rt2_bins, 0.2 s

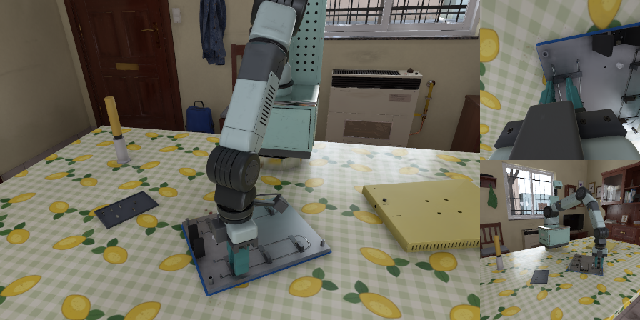R 545 9 792, 1 0 -100, -80 -60 0, 25. Camera 1001 154 1282, -85 -25 -46, -26 96 -4

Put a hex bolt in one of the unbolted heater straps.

0 128 125 135 128 128 126 188
